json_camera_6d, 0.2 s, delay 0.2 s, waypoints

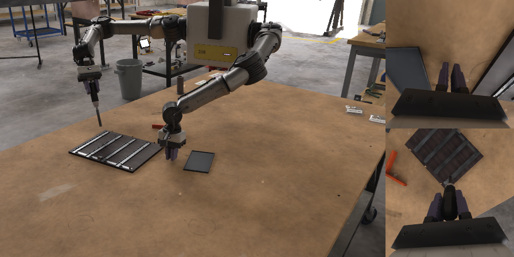R -429 -165 1517, 26 96 -9, -87 19 -45, 27. L -81 104 1352, -3 93 37, -91 -18 38, 10. Base. Camera 705, 2 -90 -43
{"right": {"position": [-0.429, -0.165, 1.517], "rotation": [0.416, -0.199, -0.887, -0.872, 0.190, -0.451], "gripper": 0.027}, "left": {"position": [-0.081, 0.104, 1.352], "rotation": [-0.415, 0.322, -0.851, -0.909, -0.181, 0.375], "gripper": 0.010}, "base": [0.000, 0.000, 0.000]}

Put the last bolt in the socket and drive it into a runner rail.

{"right": {"position": [-0.429, -0.165, 1.518], "rotation": [0.417, -0.190, -0.889, -0.872, 0.191, -0.450], "gripper": 0.000}, "left": {"position": [-0.077, 0.109, 1.358], "rotation": [-0.333, 0.233, -0.914, -0.940, -0.156, 0.302], "gripper": 0.010}, "base": [0.000, 0.000, -0.001]}
